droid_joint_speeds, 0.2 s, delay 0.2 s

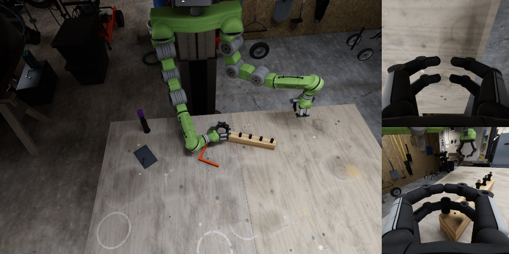R joints -15 15 45 13 130 -123 26, 446 160 103, -42 91 -1, 91 42 -1, 0, tips 18 -8 130, 18 5 131, -18 12 131, -18 -12 131. L joints 51 15 68 32 64 -152 13, 402 592 138, -1 0 -100, -100 -1 1, 16, tips 18 16 131, 18 -16 131, -18 -16 131, -18 16 131. Torso joints 620. Base. Camera 1277 -39 1286, -59 -3 -81, 5 100 -7

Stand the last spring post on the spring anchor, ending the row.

[0.00, 0.00, -0.08, 0.09, 0.00, 0.01, 0.00, 1.00, 0.000, 0.000, 0.000, 0.000, 0.000, 0.000, 0.000, 0.000, 0.000, 0.000, 0.000, 0.000, 0.00, 0.02, 0.07, -0.06, 0.04, -0.05, 0.04, 0.87, 0.000, 0.000, 0.000, 0.000, 0.000, 0.000, 0.000, 0.000, 0.000, 0.000, 0.000, 0.000, -0.020, 0.000, 0.000, 0.00]
